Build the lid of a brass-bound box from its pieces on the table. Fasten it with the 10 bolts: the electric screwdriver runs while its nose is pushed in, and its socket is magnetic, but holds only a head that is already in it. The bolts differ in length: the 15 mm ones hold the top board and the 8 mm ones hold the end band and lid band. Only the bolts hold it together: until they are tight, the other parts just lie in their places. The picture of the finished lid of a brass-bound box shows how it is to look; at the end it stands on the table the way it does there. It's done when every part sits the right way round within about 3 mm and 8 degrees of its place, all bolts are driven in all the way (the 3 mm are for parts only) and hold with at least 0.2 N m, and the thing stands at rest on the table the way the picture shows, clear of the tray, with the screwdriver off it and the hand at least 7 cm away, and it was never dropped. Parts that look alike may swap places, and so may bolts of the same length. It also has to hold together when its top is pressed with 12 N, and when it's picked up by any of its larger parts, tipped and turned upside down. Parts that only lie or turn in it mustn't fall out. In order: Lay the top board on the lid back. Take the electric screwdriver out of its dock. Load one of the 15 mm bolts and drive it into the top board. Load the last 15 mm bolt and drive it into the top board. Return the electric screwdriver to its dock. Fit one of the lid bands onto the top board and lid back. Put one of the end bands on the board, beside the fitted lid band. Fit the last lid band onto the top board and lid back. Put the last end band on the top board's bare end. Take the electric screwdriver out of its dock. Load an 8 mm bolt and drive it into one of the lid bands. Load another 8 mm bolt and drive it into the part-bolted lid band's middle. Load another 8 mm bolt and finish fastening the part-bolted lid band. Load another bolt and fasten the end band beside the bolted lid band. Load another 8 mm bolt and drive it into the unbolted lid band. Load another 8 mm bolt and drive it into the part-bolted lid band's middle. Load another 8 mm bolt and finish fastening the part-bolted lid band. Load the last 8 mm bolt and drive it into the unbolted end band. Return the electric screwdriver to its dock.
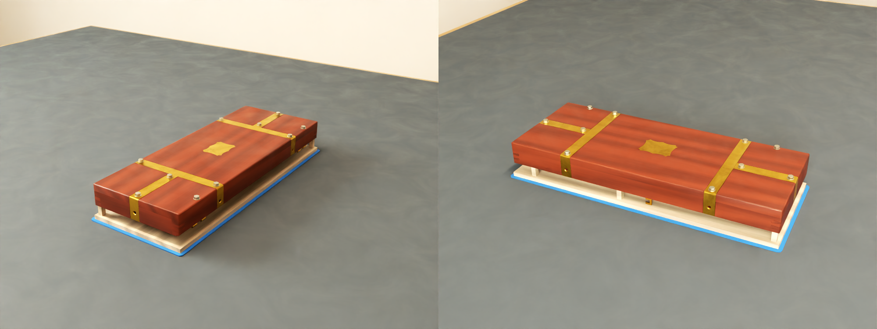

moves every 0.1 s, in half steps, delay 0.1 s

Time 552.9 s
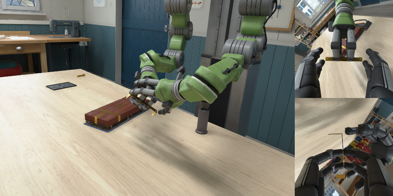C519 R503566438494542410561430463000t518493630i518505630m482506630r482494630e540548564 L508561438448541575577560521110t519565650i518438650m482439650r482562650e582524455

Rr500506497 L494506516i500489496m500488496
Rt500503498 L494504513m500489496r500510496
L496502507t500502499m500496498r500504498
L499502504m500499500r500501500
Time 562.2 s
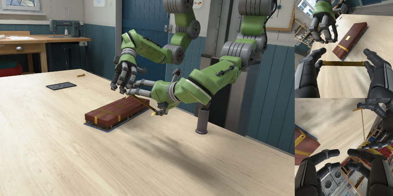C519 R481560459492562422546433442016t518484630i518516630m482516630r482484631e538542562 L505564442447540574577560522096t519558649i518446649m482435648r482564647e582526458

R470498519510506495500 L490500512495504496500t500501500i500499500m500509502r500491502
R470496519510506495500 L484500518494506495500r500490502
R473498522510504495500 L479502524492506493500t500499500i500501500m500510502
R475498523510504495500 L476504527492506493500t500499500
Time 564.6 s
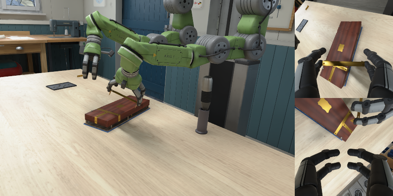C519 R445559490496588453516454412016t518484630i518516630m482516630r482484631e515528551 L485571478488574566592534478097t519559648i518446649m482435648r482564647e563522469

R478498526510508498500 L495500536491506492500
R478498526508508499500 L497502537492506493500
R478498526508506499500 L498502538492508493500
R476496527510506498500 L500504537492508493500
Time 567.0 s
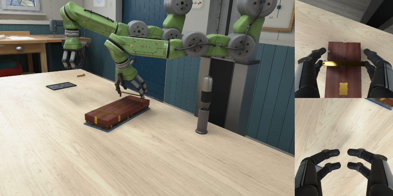C519 R418559531501600500481500402016t518484630i518516630m482516630r482484631e491514551 L490581516525588540586498449097t519559648i518446649m482435648r482564647e550520490

hold
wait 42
L503500500
L504504498500502500500
L505506497
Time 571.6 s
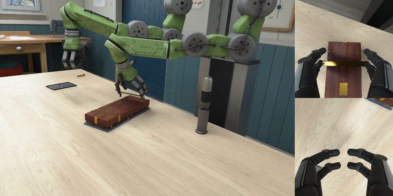C519 R418559531501600500481500402016t518484630i518516630m482516630r482484631e491514551 L490581516525588540586498449097t519559648i518446649m482435648r482564647e550520490

L505506497501502498500
hold
L501500498
hold
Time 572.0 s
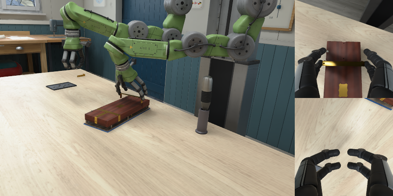C519 R418559531501600500481500402016t518484630i518516630m482516630r482484631e491514551 L490582516526588540585498448097t519559648i518446649m482435648r482564647e550520489

hold
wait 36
L504500501
hold
hold
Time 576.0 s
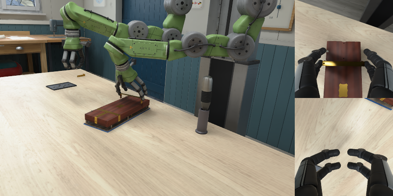C519 R418559531501600500481500402016t518484630i518516630m482516630r482484631e491514551 L490582516526588540585498448097t519559648i518446649m482435648r482564647e550520489

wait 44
L503500500
R503502500 L503504500
R503508500 L503508500
R503508500 L503508500
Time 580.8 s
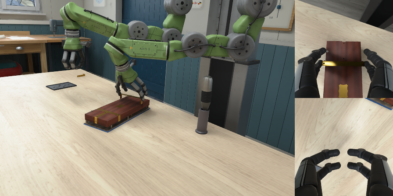C519 R418559531501600500481500402016t518484630i518516630m482516630r482484631e491514551 L490583516526588540585498448097t519559648i518446649m482435648r482564647e550521489

hold
hold
hold
hold
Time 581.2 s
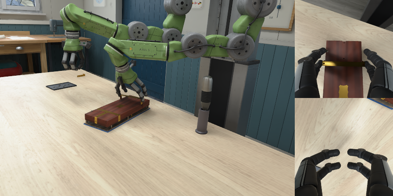C519 R418560531501600500481500402016t518484630i518516630m482516630r482484631e491515551 L490584516526588540585498448097t519559648i518446649m482435648r482563648e550521489

hold
hold
hold
hold
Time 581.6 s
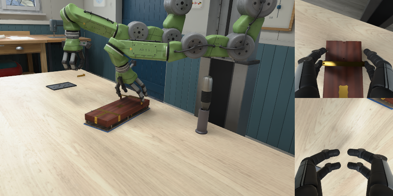C519 R418560531501600500481500402016t518484630i518516630m482516630r482484631e492515551 L490584516526588540585498448097t519559648i518446649m482435648r482562648e550521489

L504496498502498501500
hold
hold
hold
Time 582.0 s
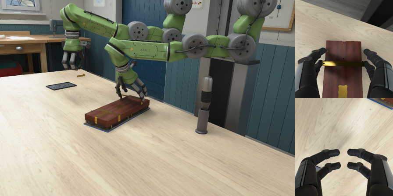C519 R418560531501600500481500402016t518484630i518516630m482516630r482484631e492515551 L490584516526588541586499449097t519558648i518446649m482435648r482562648e551522489

hold
hold
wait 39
L503500500
L503502500
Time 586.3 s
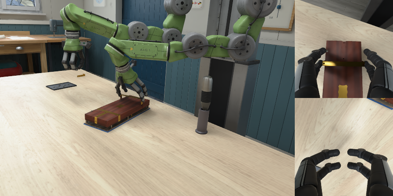C519 R418560531501600500481500402016t518484630i518516630m482516630r482484631e491515551 L490584516526588541586499449097t519558648i518446649m482435648r482563648e550522489

L501504498
L501506498
L504506498
L504504498
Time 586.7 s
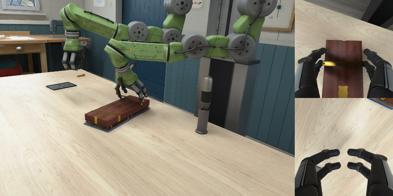C519 R418560531501600500481500402016t518484630i518516630m482516630r482484631e491515551 L490585516526588541586499449096t519558648i518446649m482435648r482563648e550522489

L503504500500500503500
L504506501
L504508501
L503508500
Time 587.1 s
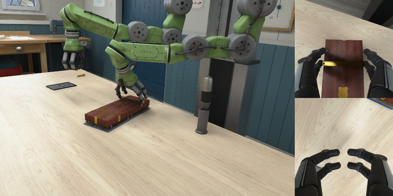C519 R418560531501600500481500402016t518484630i518516630m482516630r482484631e492515551 L490586516525588541586500449096t519558648i518446649m482435648r482563648e551523489

L503508500
L503510500502500501500
L503510500
L503506500
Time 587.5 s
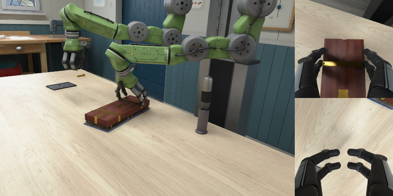C519 R418560531501600500481500402016t518484630i518516630m482516630r482484631e491515551 L490589516524588541586500449096t519558648i518446649m482435648r482563648e551524489

L503502500
hold
Lt500501500i500499500m500509502r500492502
Lt500505500i500494500m500503501r500498501
Lt500511499i500486498m500496500r500505500
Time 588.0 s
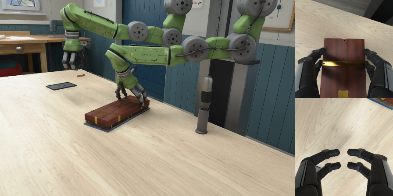C519 R418560531501600500481500402016t518484630i518516630m482516630r482484631e491515551 L490589516524588542586501449097t519559648i518446649m482435648r482563648e551525489

Lt500512498i500484497m500493499r500509499
Lm500493499r500509499
Lm500496499r500505499
Li500497500
